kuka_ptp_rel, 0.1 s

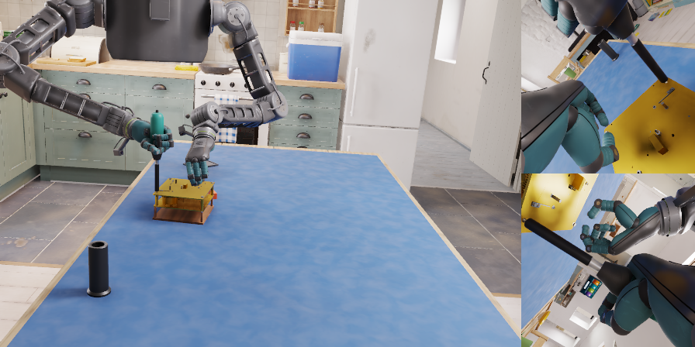R joints 52 42 -101 112 -55 -45 25, 507 -24 215, 100 1 -10, -1 100 -4, 0, tips 12 34 122, 19 38 120, 6 42 76, -10 38 73. L joints 7 28 -45 112 -4 -59 28, 466 87 101, 21 10 -97, -90 42 -14, 4, tips 17 -33 106, 18 -61 108, 7 -43 74, -10 -40 66. Torso joints 606. Base. Camera 1880 -117 567, -93 25 -28, 24 97 6

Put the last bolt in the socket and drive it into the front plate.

R: PTP_REL {A1 0.01, A2 0.06, A3 0.03, A4 -0.17, A5 -0.16, A6 0.16, A7 0.24}
L: GRIP(4.5)
